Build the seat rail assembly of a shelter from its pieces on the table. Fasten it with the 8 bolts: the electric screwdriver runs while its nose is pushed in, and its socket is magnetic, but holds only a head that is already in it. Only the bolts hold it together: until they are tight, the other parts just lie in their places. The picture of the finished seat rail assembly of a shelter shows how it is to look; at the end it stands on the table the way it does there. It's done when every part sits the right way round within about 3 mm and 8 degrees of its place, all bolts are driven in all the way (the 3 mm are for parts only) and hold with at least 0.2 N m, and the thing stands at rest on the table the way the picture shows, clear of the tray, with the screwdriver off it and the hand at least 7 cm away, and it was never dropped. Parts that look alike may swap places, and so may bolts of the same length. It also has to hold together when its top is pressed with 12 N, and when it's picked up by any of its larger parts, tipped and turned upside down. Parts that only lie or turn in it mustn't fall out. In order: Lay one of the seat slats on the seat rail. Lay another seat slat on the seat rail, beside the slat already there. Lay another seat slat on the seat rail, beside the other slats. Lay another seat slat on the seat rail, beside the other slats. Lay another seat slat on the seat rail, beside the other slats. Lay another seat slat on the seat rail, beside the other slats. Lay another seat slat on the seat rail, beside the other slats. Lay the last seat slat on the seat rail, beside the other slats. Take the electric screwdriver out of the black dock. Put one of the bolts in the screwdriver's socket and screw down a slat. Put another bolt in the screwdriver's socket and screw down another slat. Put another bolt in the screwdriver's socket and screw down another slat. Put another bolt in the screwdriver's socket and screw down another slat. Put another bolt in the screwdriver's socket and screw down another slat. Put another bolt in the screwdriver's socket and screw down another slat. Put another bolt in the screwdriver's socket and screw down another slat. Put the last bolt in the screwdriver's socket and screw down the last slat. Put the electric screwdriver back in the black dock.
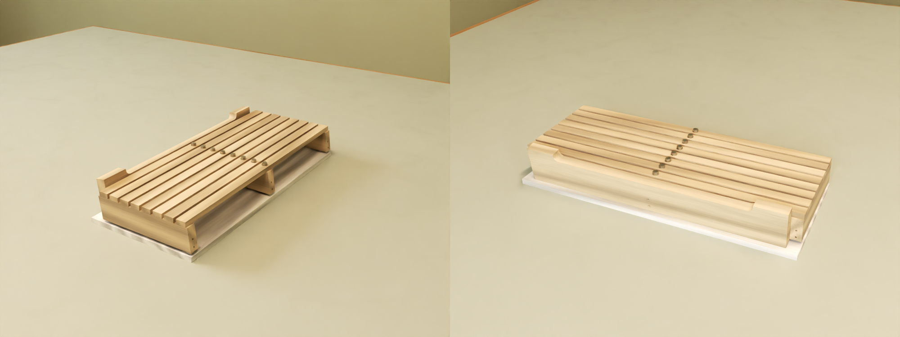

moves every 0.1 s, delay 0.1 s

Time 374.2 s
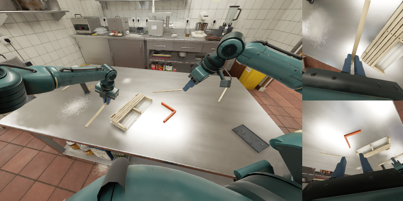C542 R543570349473591531424500436040e617541293 L432605360467594508591534476010e416531290 E485542

B500500433
B500500434
B500500440
B500500451
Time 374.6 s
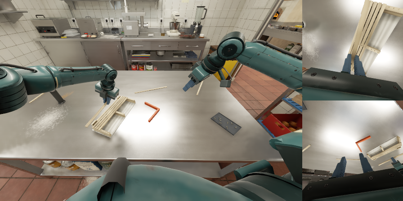C542 R543570349473591532424499436040e616541293 L432605360466594508591534476010e416531289 E485542

B500500467
B500500484
hold
hold
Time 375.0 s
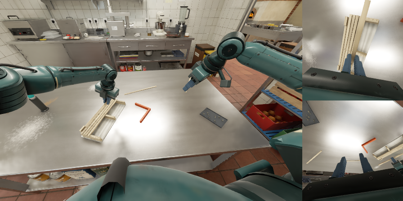C542 R543570349473591531424499436040e618541290 L432605360466594508591535476010e417531291 E485542

hold
hold
hold
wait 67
L500502500
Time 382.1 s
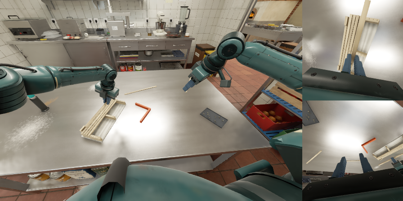C542 R543570349473591531424499436040e618541290 L432605360467594508591534476010e417531291 E485542

L501508499
L502516498
L502526497
L501531497
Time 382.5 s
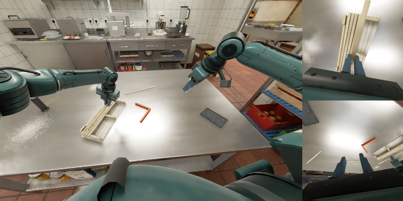C542 R543570349473591531424499436040e618541290 L432610359467594508591534476010e418533292 E485542

L500531498
L498524500
L498516500
L498508501
